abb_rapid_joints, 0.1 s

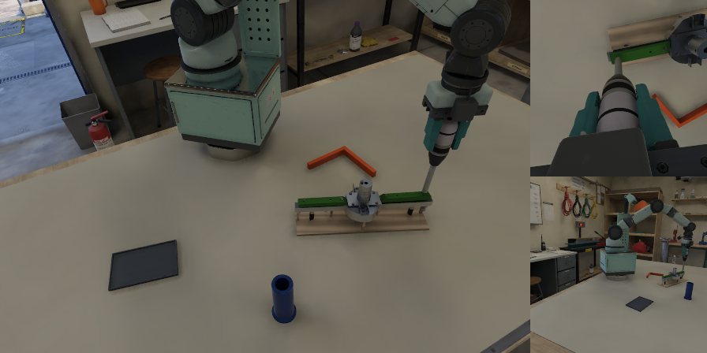R joints -71 50 5 73 -4 58 57, 169 542 223, -1 0 -100, 32 -95 0, 37. Camera 799 422 670, -68 -28 -68, -32 94 -7
MoveAbsJ [-70.7,49.8,4.7,72.5,-3.6,58.0,57.4], vmax, fine, tool0;
g_MoveTo 36.6;

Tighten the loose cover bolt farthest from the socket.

MoveAbsJ [-70.9,50.0,4.5,73.0,-3.9,57.2,57.6], vmax, fine, tool0;
g_MoveTo 26.6;
